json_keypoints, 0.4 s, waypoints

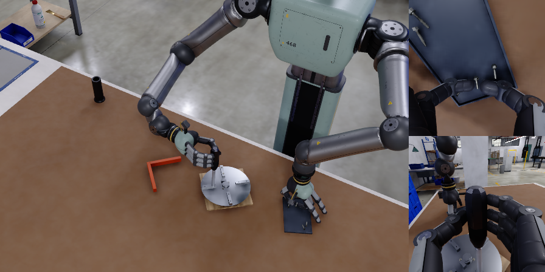R 497 -152 193, 11 99 -3, 99 -11 3, 23, tips 0 -21 145, 23 20 147, 0 20 146, -23 19 147. L 406 148 3, 0 4 -100, -9 -100 -4, 6, tips 0 13 128, 23 -95 135, 0 -11 130, -23 -98 133. Base. Camera 1499 333 1477, -61 -32 -73, -48 88 2
{"right": {"points": [483.8, -271.2, 197.0, 476.2, -149.7, 192.7, 518.7, -154.5, 194.2], "thumb": [0.0, -20.7, 144.6], "index": [23.0, 20.2, 146.6], "middle": [0.0, 19.7, 146.0], "ring": [-23.0, 19.0, 146.7]}, "left": {"points": [405.8, 143.3, 123.2, 404.5, 135.1, 2.7, 406.8, 161.4, 3.8], "thumb": [0.0, 13.3, 128.3], "index": [23.0, -95.5, 134.8], "middle": [0.0, -10.8, 129.7], "ring": [-23.0, -97.6, 133.0]}, "base": [0.0, 0.0, 0.000]}

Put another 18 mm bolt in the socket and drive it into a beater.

{"right": {"points": [483.0, -271.5, 193.4, 482.7, -150.7, 188.6, 510.8, -154.0, 189.5], "thumb": [0.0, 5.3, 132.6], "index": [23.0, 4.3, 140.6], "middle": [0.0, 5.7, 140.9], "ring": [-23.0, 4.1, 141.7]}, "left": {"points": [405.8, 143.3, 123.0, 404.8, 136.0, 2.6, 407.2, 160.4, 3.6], "thumb": [0.0, 13.8, 127.9], "index": [23.0, -95.3, 135.5], "middle": [0.0, -9.5, 129.7], "ring": [-23.0, -95.4, 135.4]}, "base": [0.0, -0.3, 0.000]}
